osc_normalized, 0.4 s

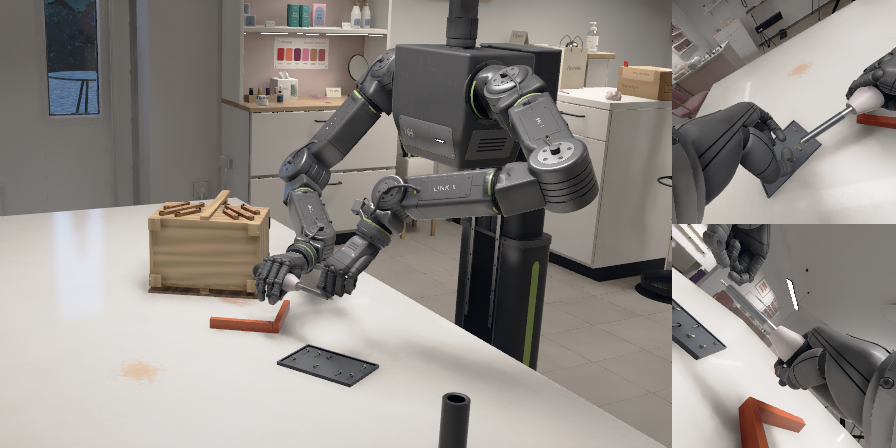R 514 107 67, 59 37 -72, 57 44 70, 0, tips 14 41 102, 18 46 104, 4 29 99, -11 39 103, -23 38 91. L 450 227 105, 2 -20 -98, -96 -26 3, 3, tips 14 -28 91, 15 -51 92, 6 -37 62, -9 -34 55, -18 -32 50. Base. Camera 1152 1484 622, -47 -84 -26, -88 48 4

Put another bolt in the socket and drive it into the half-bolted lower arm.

[0.011, -0.108, 0.086, -0.073, -0.092, 0.058, 1.00, 0.000, 0.000, 0.000, 0.000, 0.000, 0.000, 0.000, 0.000, 0.000, 0.000, 0.000, 0.000, 0.000, 0.000, 0.000, 0.054, 0.027, -0.079, 0.054, 0.232, -0.332, 0.92, 0.000, 0.000, 0.000, 0.000, 0.000, 0.000, 0.000, 0.000, 0.000, 0.000, 0.000, 0.000, 0.000, 0.000, 0.000, 0.000, 0.000, 0.000]
